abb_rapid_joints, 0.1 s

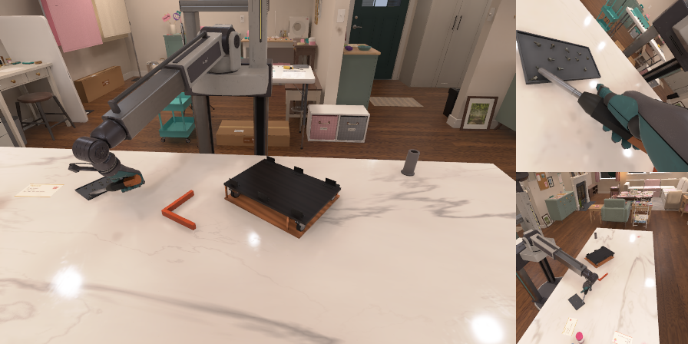R joints 17 75 289 -1 -104 161, 682 -207 10, 17 13 -98, -99 3 -16, 0, tips 63 97 79, 21 42 86, 5 34 80, -11 33 76, -28 39 73. Torso joints 685. Base. Camera 1412 296 573, -85 -8 -52, -9 100 -1
MoveAbsJ [17.4,75.0,289.1,-1.1,-104.0,161.4], vmax, fine, tool0;
g_MoveTo 0.0;
Set_thumb [63.4,96.7,78.8];
Set_index [21.2,41.6,85.7];
Set_middle [5.1,33.9,80.1];
Set_ring [-10.6,32.6,76.2];
Set_little [-27.7,39.1,72.8];
Set_torso [685.2];
Set_base [0.0,0.0,0.0];

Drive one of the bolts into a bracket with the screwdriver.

MoveAbsJ [17.9,75.1,289.5,-1.7,-104.0,161.0], vmax, fine, tool0;
Set_thumb [64.2,95.0,80.5];
Set_index [21.3,40.6,81.2];
Set_middle [5.1,33.0,73.4];
Set_ring [-10.6,32.4,71.1];
Set_little [-27.7,38.4,70.9];
